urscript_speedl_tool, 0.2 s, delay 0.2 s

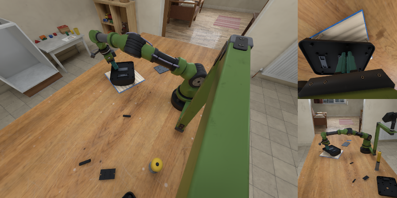R -245 455 625, 21 97 9, -40 0 92, 6. Camera 537, 0 81 59, 100 0 0

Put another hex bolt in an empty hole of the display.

speedl(in_tool([-0.003, -0.004, 0.003, 0.00, 0.00, 0.00]), a=5)
rq_move(255)
